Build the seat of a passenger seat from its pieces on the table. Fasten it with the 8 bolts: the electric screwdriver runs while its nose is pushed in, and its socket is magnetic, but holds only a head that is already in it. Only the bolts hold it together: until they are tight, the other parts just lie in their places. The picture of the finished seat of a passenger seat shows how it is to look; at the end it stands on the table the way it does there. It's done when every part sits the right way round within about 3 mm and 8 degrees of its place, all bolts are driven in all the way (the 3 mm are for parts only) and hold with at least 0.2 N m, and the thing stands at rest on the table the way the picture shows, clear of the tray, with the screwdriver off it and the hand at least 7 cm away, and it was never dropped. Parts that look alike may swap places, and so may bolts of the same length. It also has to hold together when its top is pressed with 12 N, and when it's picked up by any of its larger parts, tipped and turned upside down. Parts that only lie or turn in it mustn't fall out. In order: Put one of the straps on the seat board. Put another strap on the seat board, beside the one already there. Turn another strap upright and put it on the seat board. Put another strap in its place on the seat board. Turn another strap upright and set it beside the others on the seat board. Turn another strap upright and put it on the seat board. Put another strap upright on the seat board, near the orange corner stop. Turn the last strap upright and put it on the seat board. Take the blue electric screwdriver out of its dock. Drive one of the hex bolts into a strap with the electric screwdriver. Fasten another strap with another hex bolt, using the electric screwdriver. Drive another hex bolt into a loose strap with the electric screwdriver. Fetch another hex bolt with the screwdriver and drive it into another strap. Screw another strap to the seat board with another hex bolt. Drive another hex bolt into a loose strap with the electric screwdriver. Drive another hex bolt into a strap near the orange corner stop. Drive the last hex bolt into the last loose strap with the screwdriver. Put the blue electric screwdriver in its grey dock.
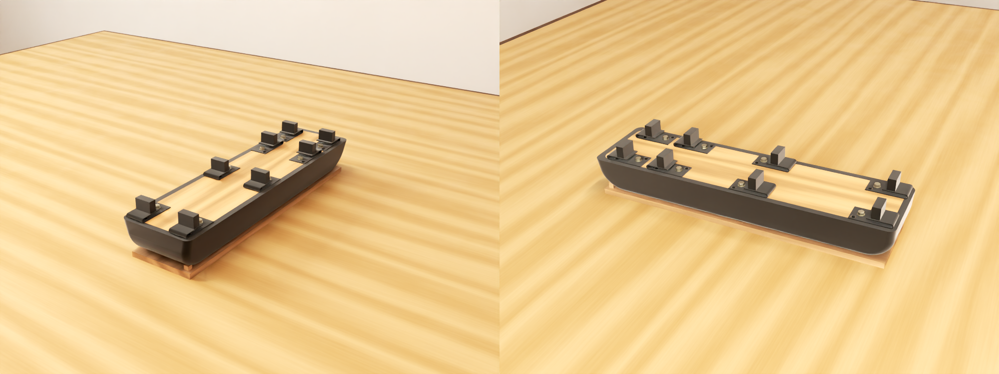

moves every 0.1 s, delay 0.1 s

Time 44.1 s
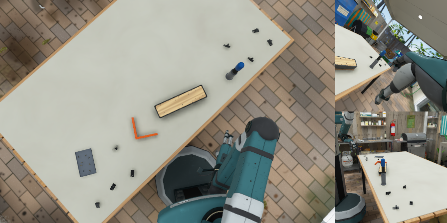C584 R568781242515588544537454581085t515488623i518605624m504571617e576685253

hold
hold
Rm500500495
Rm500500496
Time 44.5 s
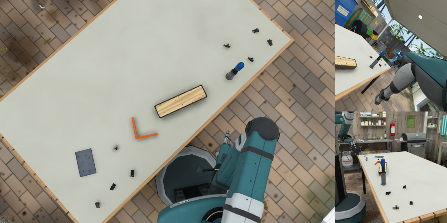C584 R568781242515588544537454581071t515488623i515605624m506543578e576685253

hold
hold
hold
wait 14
R499501504498499500500
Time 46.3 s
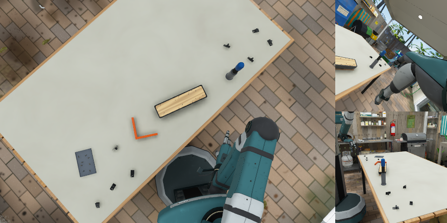C584 R568781242515588544537454581071t515488623i515605624m506543575e576685253

R498503508496497499500
R497505517493494498500
R496508525490491497500
R494512532488489496500
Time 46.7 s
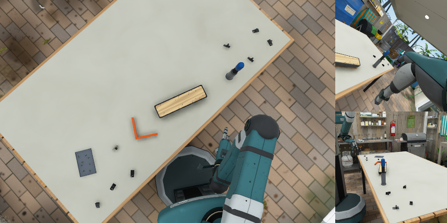C584 R567783248514591538530459586071t515488623i515605624m506543575e574680254

R494515536486488496500
R493518537485488496500
R493520537486488496500
R493523537486487495500
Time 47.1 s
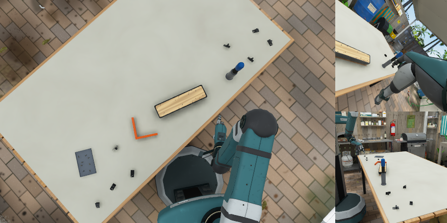C584 R564791262515596522512476596071t515488623i515605624m506543575e567667257

R493525537485487495500
R493525534486489496500
R493524530488490497500
R494518522492493498500
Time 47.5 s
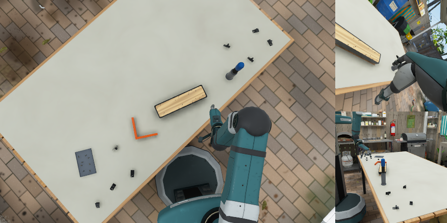C584 R562802277519598505493496600071t515488623i515605624m506543575e560663258

R496511514495496499500
R498505507498498499500
hold
R499500500500500500500
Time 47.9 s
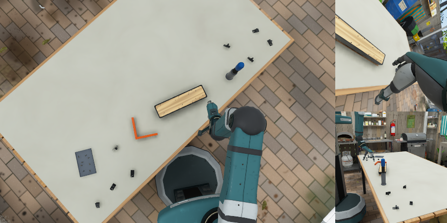C584 R561806282521598500487503599071t515488623i515605624m506543575e558665259

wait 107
Rt500501500
R498498498499502502500
R494496495498503504500t500502501i500497501
R489492491497506506500
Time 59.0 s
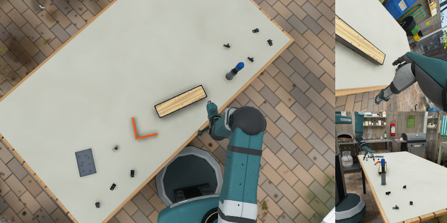C584 R560806282520598499488503599070t515489623i515605624m506543575e557665259

R484488487495509509500t500504501i500495501
R480486484494511511500i500497501
R478485483493513511500t500505501i500496501
R477485482492513511500t500508502i500491502m500500499
